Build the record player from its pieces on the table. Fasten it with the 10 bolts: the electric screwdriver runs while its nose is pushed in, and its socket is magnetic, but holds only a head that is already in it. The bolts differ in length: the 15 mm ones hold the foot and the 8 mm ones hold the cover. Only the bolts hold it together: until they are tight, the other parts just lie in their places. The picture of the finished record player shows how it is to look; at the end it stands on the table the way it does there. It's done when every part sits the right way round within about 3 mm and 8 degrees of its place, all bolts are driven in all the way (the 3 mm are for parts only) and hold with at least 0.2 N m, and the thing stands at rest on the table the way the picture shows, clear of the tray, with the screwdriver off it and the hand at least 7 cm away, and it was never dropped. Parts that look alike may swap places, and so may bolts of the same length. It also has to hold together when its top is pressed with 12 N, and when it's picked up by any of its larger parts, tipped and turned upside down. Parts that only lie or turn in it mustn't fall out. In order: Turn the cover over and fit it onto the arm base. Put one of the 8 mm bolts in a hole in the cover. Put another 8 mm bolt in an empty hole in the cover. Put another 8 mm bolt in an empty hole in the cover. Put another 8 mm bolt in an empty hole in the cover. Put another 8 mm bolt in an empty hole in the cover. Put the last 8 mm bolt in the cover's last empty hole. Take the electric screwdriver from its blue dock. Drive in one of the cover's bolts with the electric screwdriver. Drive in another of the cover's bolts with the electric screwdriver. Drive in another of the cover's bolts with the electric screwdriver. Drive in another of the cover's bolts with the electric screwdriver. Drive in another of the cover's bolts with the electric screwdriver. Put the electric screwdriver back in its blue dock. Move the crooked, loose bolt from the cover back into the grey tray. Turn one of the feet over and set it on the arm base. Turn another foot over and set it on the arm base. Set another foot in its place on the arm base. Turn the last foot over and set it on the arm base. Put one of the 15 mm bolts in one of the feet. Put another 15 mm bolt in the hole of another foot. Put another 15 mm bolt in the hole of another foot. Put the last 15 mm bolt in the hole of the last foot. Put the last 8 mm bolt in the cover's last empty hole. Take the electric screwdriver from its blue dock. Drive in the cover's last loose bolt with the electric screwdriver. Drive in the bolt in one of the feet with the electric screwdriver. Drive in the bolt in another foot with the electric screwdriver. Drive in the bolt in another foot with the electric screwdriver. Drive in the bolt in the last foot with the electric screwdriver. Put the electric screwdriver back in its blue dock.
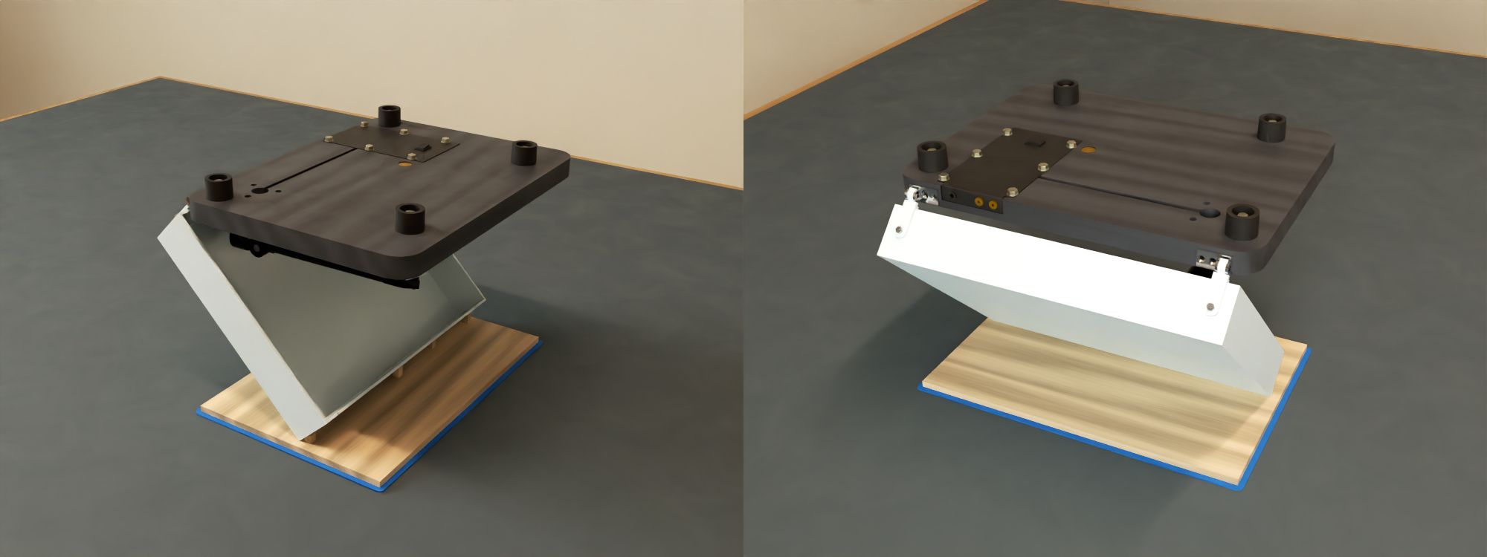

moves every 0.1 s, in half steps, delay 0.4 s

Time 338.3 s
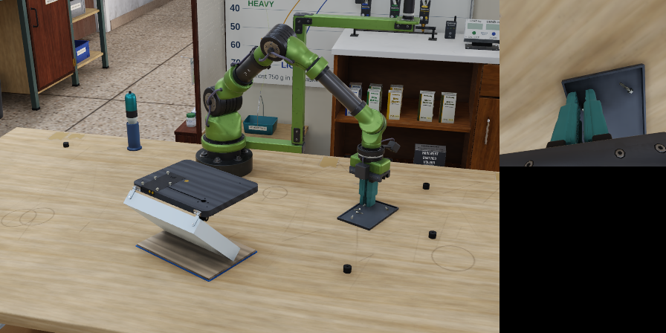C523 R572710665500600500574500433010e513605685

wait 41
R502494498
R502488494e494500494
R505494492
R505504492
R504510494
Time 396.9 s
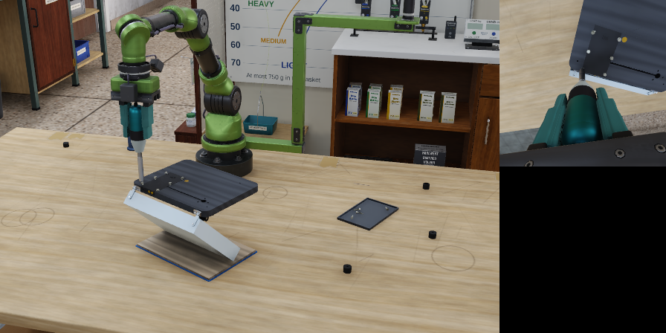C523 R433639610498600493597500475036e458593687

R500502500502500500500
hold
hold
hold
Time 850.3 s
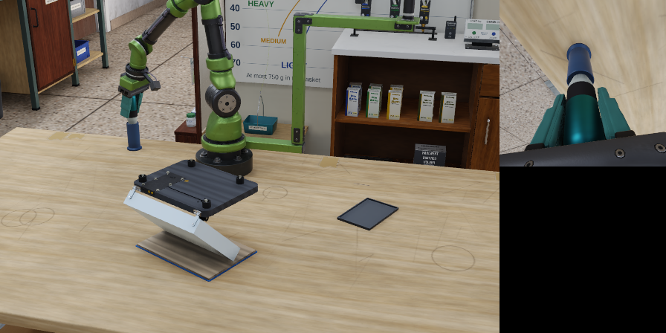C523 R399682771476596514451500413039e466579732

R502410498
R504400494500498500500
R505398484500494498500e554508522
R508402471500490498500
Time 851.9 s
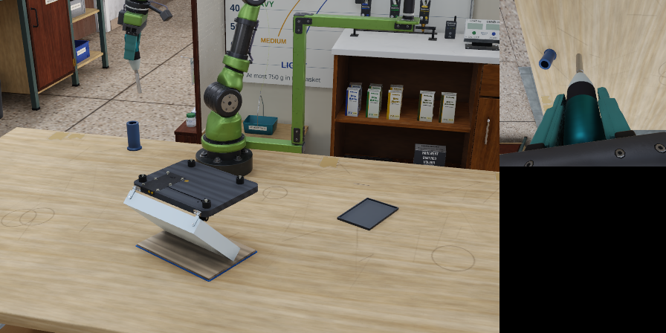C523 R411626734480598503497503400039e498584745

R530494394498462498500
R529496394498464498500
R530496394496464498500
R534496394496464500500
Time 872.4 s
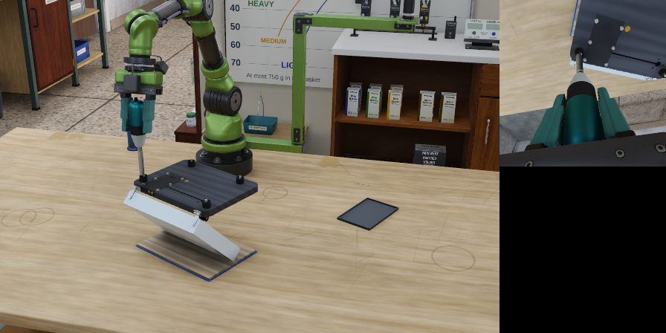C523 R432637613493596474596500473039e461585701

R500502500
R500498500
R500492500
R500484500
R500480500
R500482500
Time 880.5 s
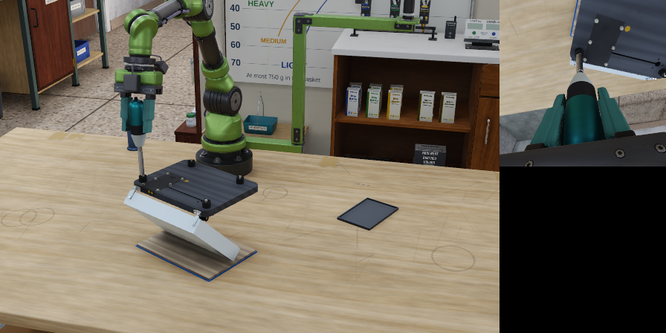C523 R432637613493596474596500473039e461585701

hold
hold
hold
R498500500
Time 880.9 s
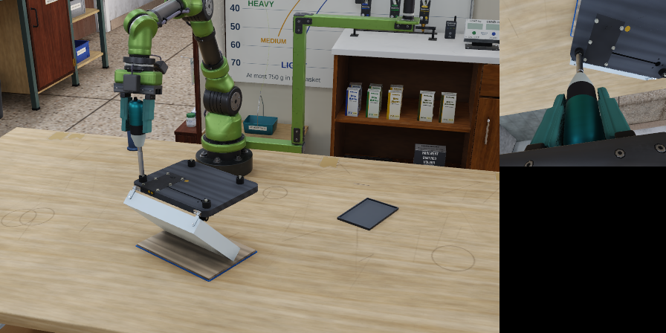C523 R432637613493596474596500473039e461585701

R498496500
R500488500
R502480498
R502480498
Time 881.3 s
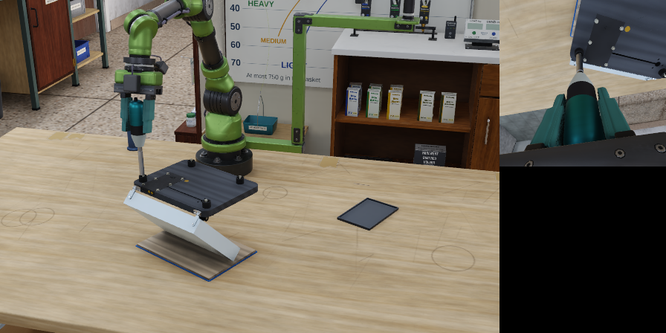C523 R432637613493596474596500473039e461585701

R500486500
R500492500
hold
hold
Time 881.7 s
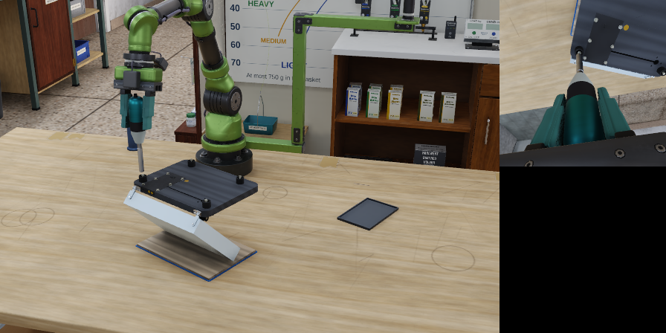C523 R432635612492596474596500473039e461585701

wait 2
R500498498
R495496488
R494496479
R495498486
hold
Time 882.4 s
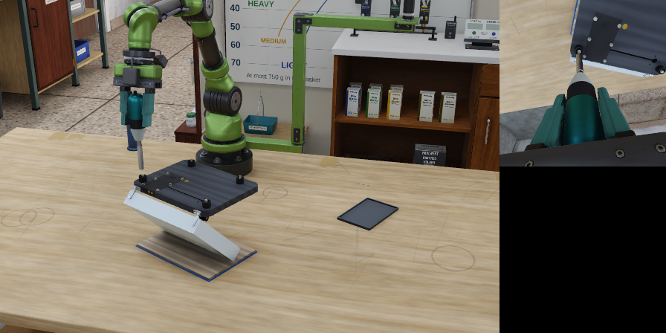C523 R432633612493596474596500473039e461586701

hold
hold
hold
hold
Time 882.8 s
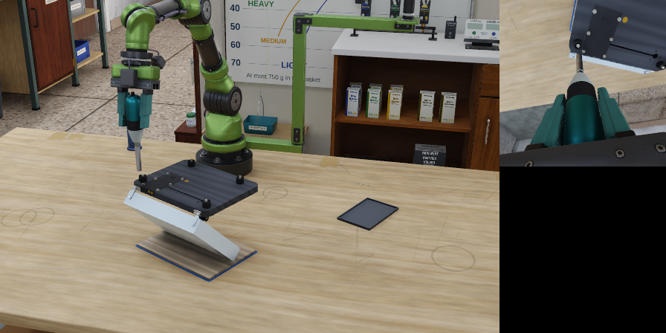C523 R431633609493596474596500473039e459587698

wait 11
R500498502
R501498508
R505500516
R505502514
R503504510
R502502504
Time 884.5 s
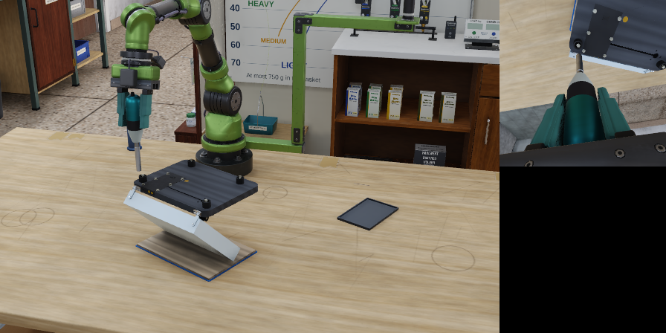C523 R431633610493596474596500473039e459587698

hold
hold
hold
hold
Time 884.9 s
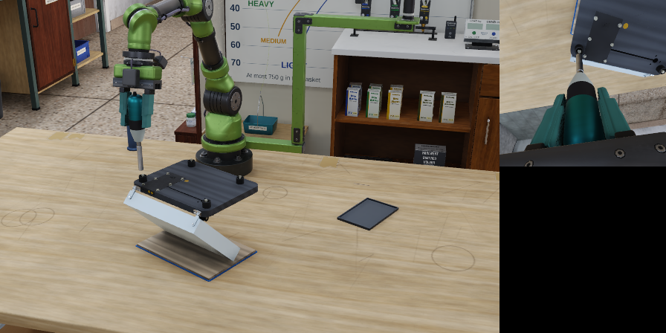C523 R431634612492596474596500473039e460586701

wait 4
R500500502
R500502502
R500504500
R500508500
hold
R500502500
R500498500
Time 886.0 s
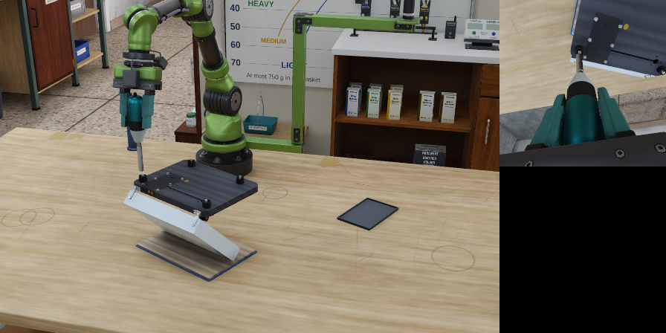C523 R431635612493596474596500473039e461585701

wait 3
R500504500
R500506500
R500504500
hold
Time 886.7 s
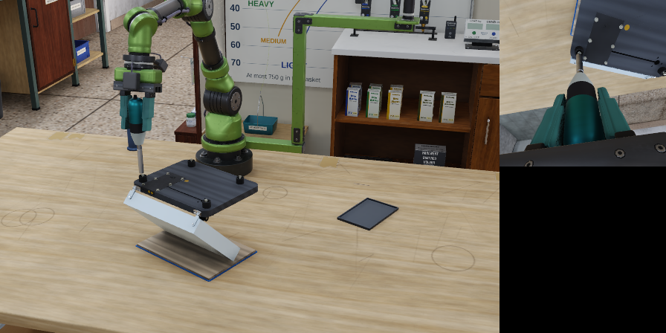C523 R431636612493596474596500473039e461585701

hold
hold
hold
hold
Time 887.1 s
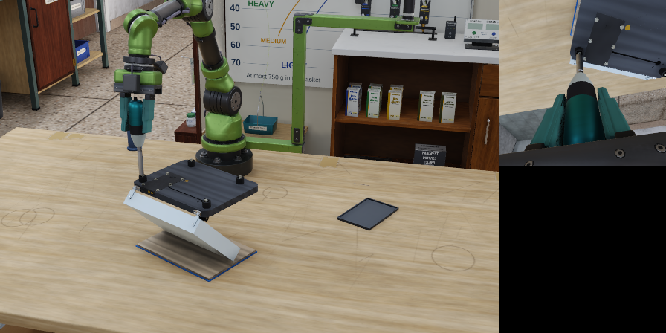C523 R431637612493596474596500473039e461585701

R502498502
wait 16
R500500500
R500504500
hold
hold
hold
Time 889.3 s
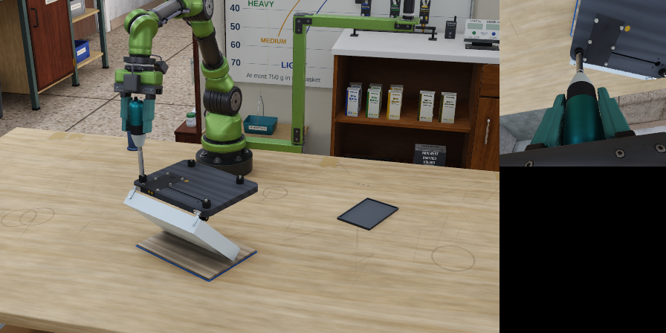C523 R432637613493596474596500473039e461585701

hold
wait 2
R500502502
R500496502
R500488500
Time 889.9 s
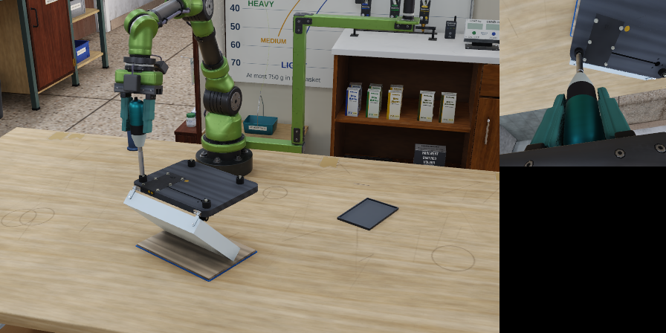C523 R432637613493596474596500473039e461585701

R500478500
R500480500
R500484500
R500490500
hold
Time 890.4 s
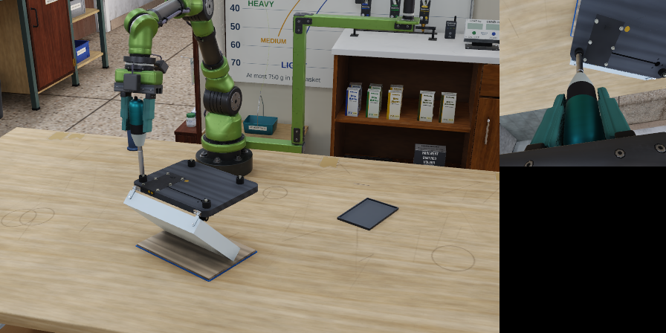C523 R432636613493596474596500473039e461585701

R500498500
hold
hold
R498498496
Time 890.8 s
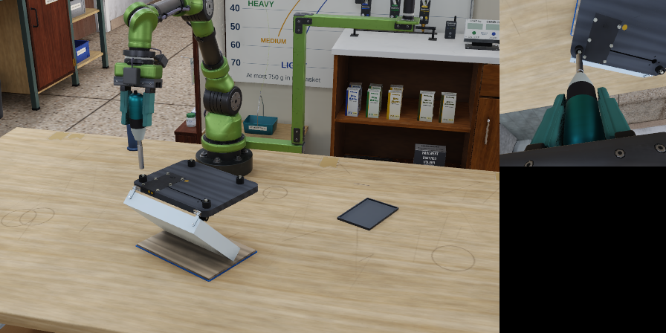C523 R432633613493596474596500473039e461585701

R495498486
R493498481
R495498490
hold
R500498500
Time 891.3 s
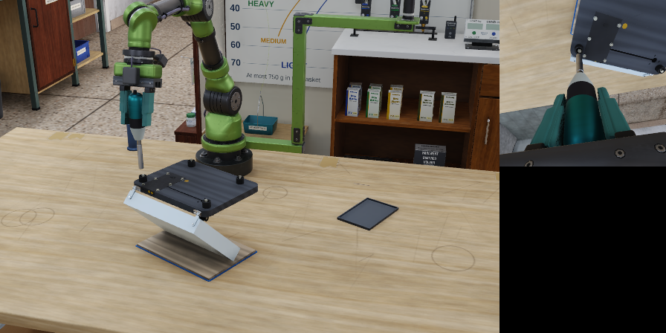C523 R431633612493596474596500473039e461586701

hold
hold
hold
hold
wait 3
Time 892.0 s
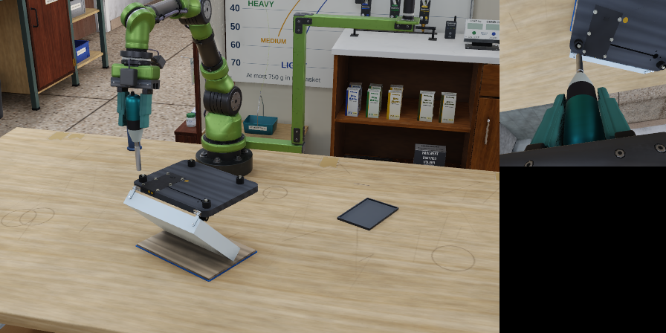C523 R431633610493596474596500473039e459587698

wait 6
R500500502
R503500510
R505500516
R505502512
R502504506
hold
hold
hold
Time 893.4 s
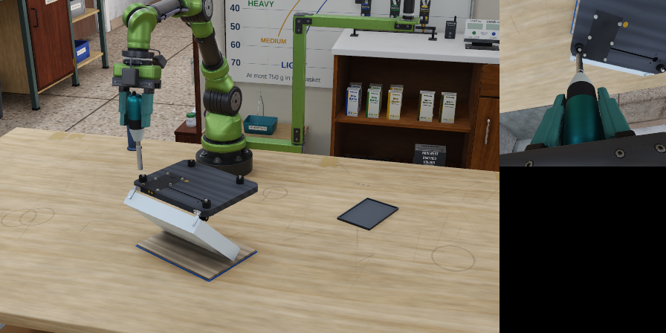C523 R431633612492596474596500473039e460586700

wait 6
R502500500
R502502502
R502506502
R500508500
hold
hold
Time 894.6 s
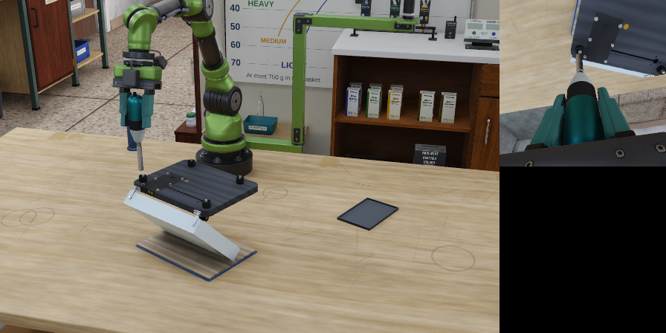C523 R431634613493596474596500473039e461585701

hold
hold
hold
R500500500
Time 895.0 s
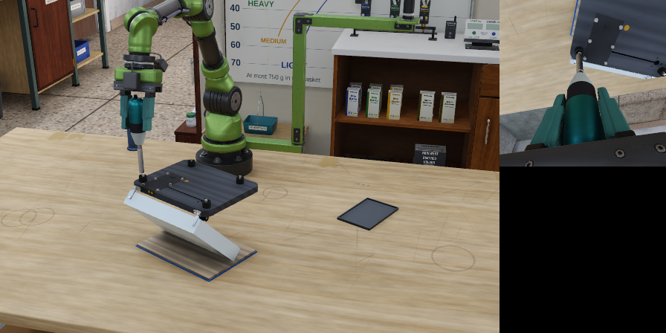C523 R432636613493596474596500473039e461585701

R500506500
R500506500
hold
hold
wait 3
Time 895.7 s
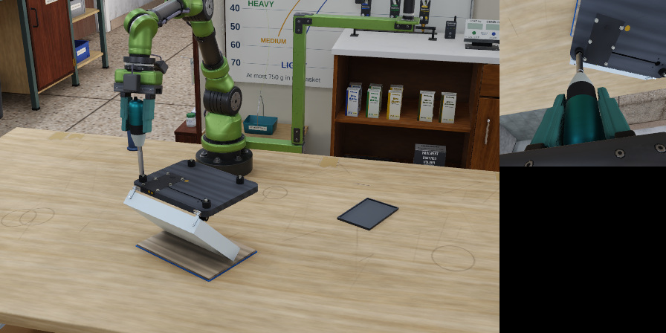C523 R432637612493596474596500473039e461585701

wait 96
R500494500
R496492502
R490492505
R487494507
R490496505
R494498504
hold
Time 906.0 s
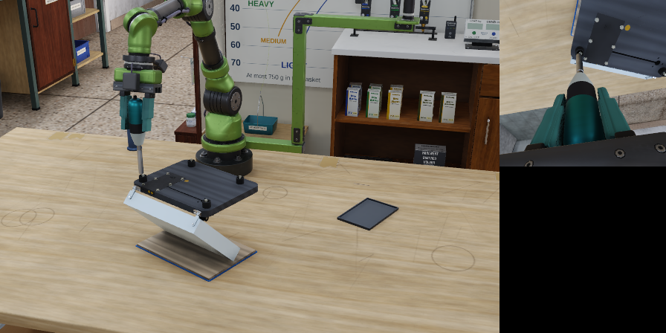C523 R431636613493596474596500473039e461585701

hold
hold
hold
hold
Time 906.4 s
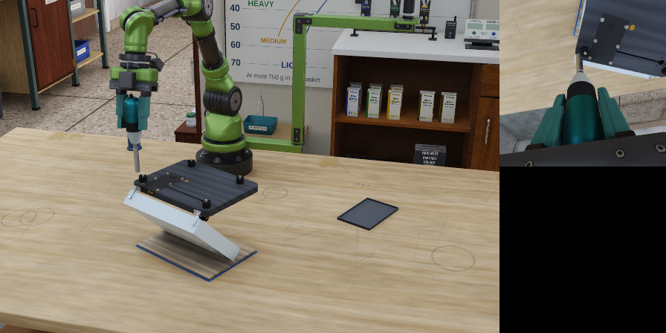C523 R429636614493596474596500473039e460585702

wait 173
R502498500
R512496497
R521496494
R516500495
R508506499
hold
hold
hold
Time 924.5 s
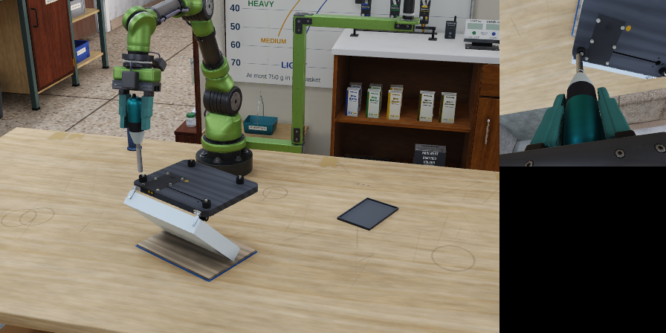C523 R431635613493596474596500473039e461585702

hold
hold
hold
hold
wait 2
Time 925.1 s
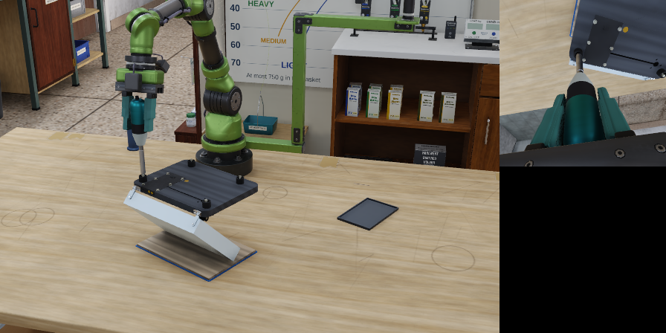C523 R432636613493596474596500473039e461585702

R500502500
R500506500
R500508500
R500508500
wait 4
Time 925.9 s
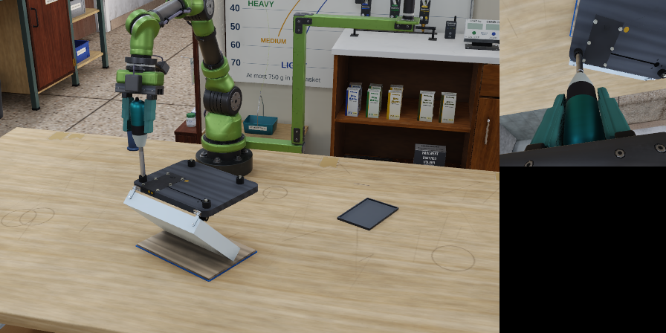C523 R432637613492596474596500473039e461585702

R502502500
hold
hold
hold
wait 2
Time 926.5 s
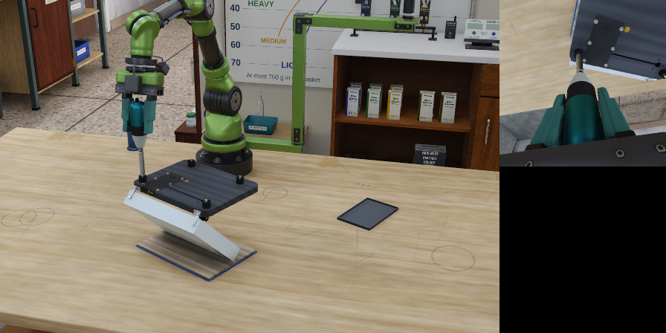C523 R432638613492596474596501473039e461585702

hold
R500502500
R498502500
R496502500
R496504500
R498508500
R500510500
R500510500
hold
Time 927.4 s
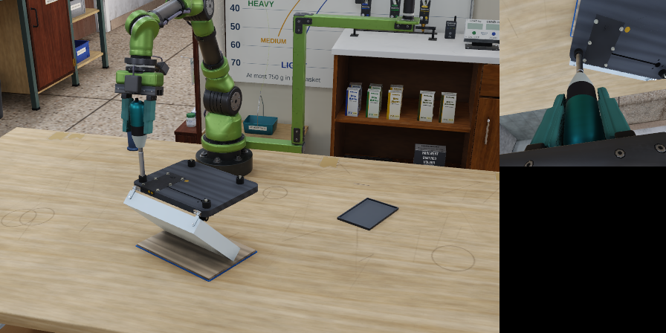C523 R432638613493596474596500473039e461585702

hold
hold
hold
hold
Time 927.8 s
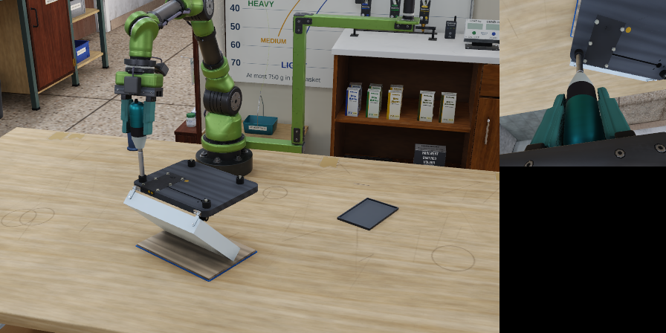C523 R432638613492596474596500473039e461585702

hold
hold
hold
hold
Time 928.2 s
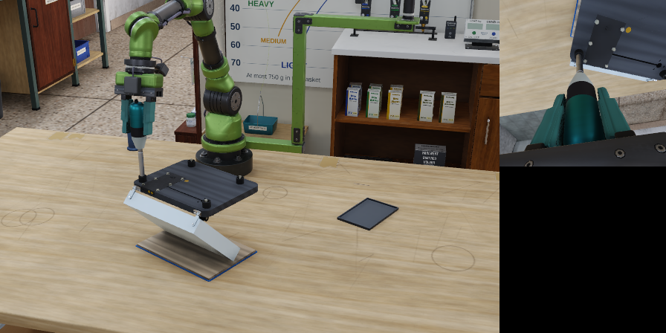C523 R432638613492596474596500473039e461585702

hold
hold
hold
hold
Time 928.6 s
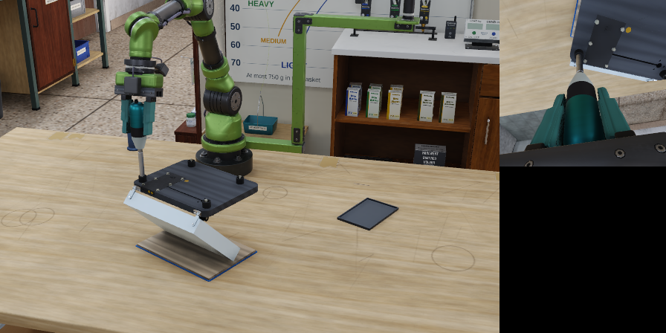C523 R432638613492596474596500473039e461585702

hold
R500506500
hold
R500508500
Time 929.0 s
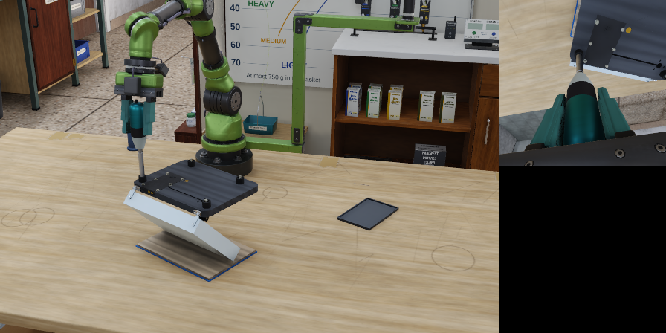C523 R432638613492596474596500473039e461585702

hold
hold
hold
hold
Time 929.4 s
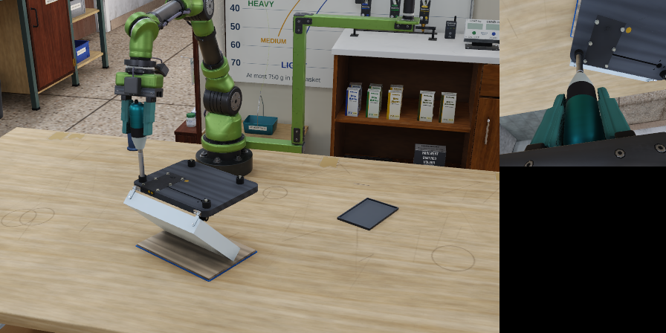C523 R432639613492596474596500473039e461585702

hold
hold
R500508500
hold
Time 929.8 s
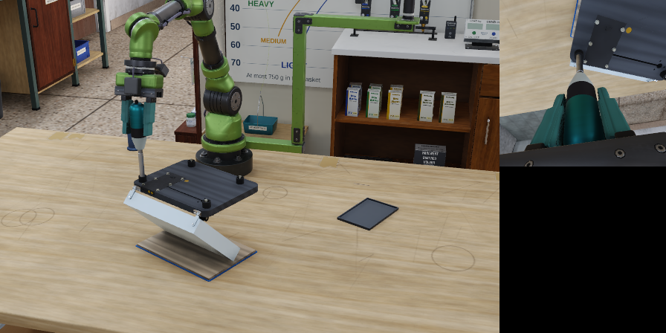C523 R432639613492596474596500473039e461585702

hold
hold
hold
R500508500
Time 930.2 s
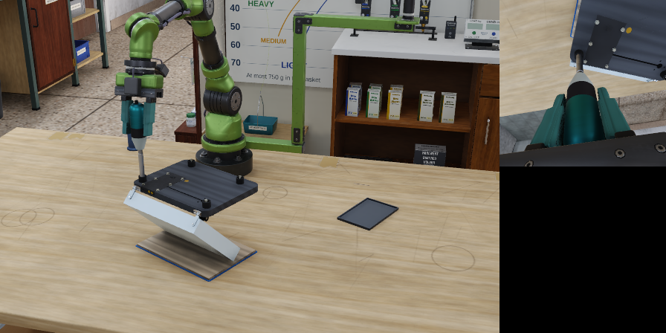C523 R432639613492596474596500473039e461585702

hold
hold
hold
hold
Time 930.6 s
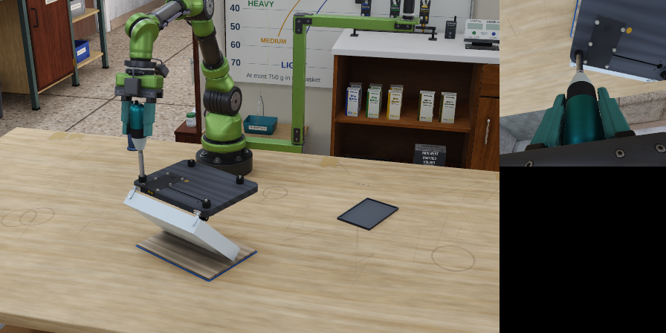C523 R432639613492596474596500473039e461585702

hold
hold
hold
hold
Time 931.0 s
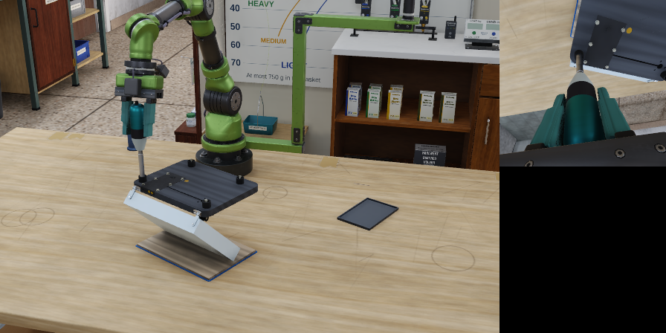C523 R432639613492596474596500473039e461585702

hold
R500508500
hold
hold
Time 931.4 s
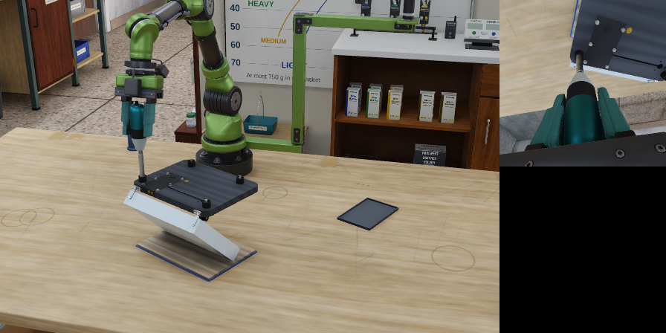C523 R432639613492596474596500473039e461585702

hold
hold
hold
hold
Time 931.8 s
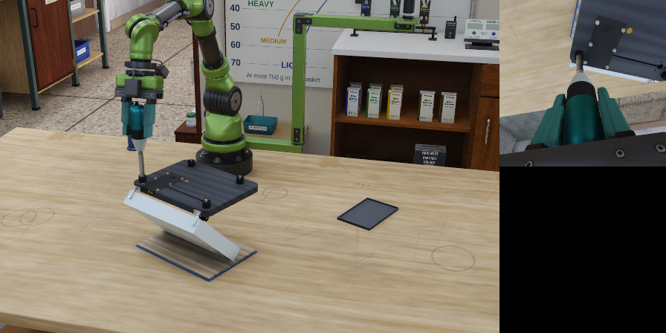C523 R432640613492596474596500473039e461585702

R500508500
Re492502501
hold
hold
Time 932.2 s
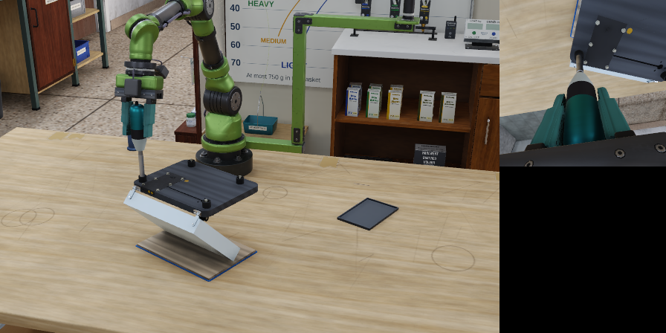C523 R432640613492596474596500474039e461585702

hold
hold
hold
hold
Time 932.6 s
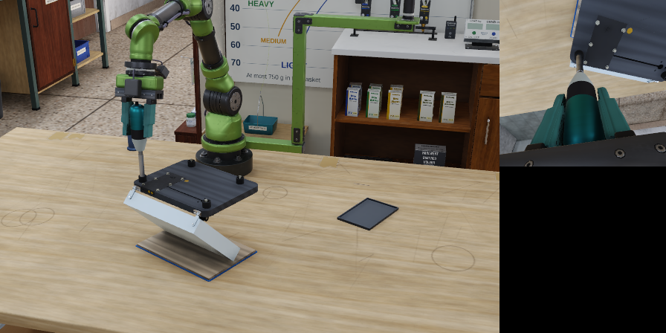C523 R432640613492596474596500473039e460585702

hold
hold
hold
hold
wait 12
